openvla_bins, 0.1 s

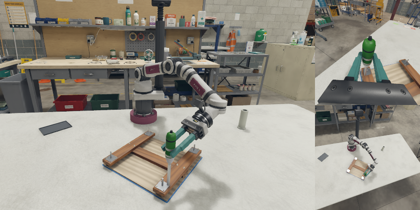R 37 140 586, -73 56 -38, -61 -30 74, 31. Camera 1278, 2 -93 -36

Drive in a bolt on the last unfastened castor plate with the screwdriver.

128 128 128 128 128 128 0
